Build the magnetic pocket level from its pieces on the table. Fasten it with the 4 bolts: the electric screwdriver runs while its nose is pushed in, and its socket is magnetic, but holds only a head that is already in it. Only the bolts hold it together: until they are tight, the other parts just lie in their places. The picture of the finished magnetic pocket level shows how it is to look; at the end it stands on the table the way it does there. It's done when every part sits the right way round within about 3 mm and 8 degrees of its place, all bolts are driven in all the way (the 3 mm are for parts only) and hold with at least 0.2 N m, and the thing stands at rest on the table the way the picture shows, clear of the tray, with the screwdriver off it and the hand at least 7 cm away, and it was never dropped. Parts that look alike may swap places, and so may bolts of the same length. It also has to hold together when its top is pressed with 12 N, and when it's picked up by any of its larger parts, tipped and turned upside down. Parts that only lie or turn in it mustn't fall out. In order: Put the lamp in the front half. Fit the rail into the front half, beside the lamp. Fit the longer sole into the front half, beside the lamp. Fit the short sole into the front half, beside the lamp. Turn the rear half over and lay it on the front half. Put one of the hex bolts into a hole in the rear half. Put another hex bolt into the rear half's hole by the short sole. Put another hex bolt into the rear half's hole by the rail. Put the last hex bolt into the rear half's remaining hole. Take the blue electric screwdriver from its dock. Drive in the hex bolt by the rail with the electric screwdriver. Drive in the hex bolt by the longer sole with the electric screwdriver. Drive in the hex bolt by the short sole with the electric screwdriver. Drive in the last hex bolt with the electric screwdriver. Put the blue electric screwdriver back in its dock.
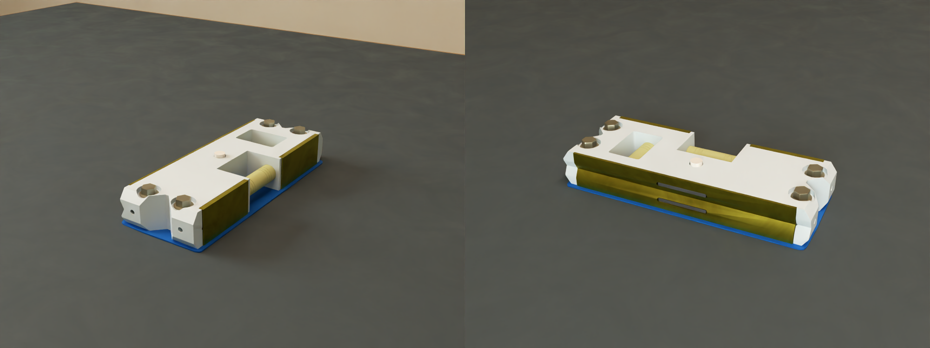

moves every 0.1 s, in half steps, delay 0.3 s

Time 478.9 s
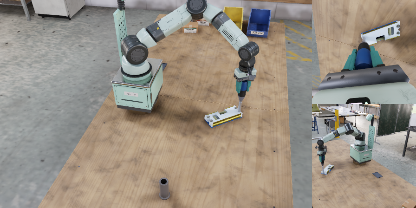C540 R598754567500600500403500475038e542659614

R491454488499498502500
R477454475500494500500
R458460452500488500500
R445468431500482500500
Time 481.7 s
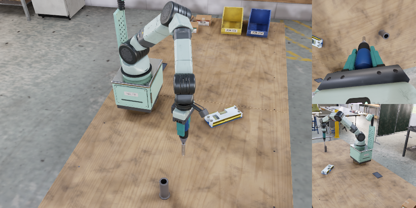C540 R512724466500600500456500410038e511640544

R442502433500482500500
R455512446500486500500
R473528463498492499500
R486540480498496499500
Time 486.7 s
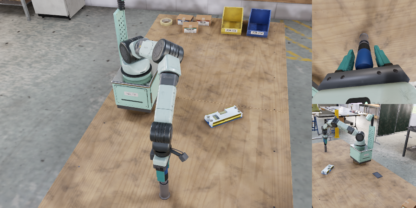C540 R495759445499600499473499404060e504665519

R500462500
R500462500
R498462499
R499460497
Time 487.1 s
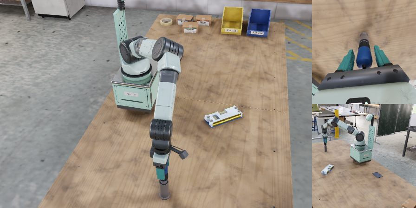C540 R495754445499600499473499404060e503662520

R501462498
R500462500
R498462499
R498464499
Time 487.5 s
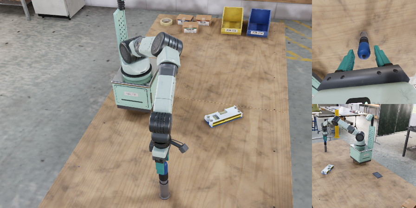C540 R495746445499600499473499404060e503659521

R500470500
R502476501
R502486501
R500494500
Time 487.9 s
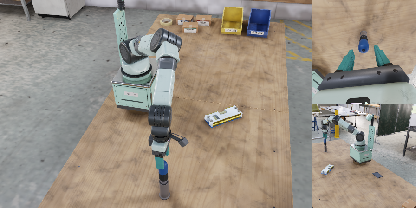C540 R495738445499600499473499404060e502655523

hold
hold
hold
hold
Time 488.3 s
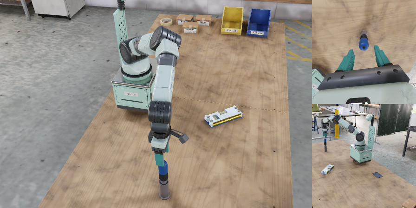C540 R495735445499600499473499404060e502654524

hold
hold
hold
hold
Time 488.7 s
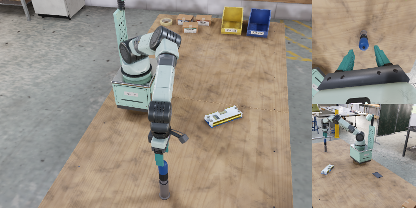C540 R495735445499600499473499404060e502654524

hold
hold
hold
hold
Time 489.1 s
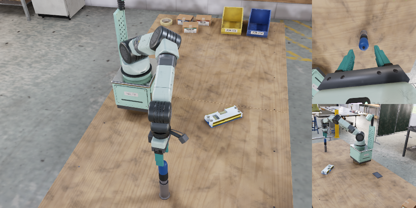C540 R495735445499600499473499404060e502654524

done
